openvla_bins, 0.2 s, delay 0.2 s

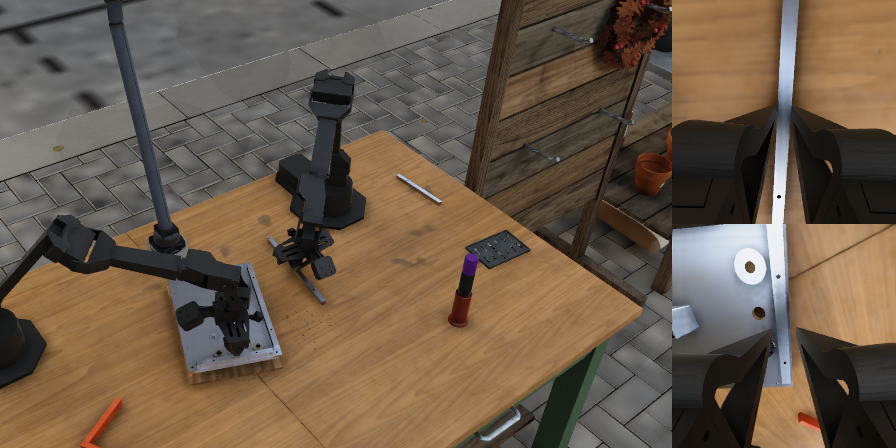R -216 264 1802, -6 76 64, 29 63 -72, 23. L -98 110 2117, -21 60 77, 84 -29 46, 11. Camera 2194, 7 -78 -63

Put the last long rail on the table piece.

130 114 120 136 130 118 87 127 115 114 121 128 134 3
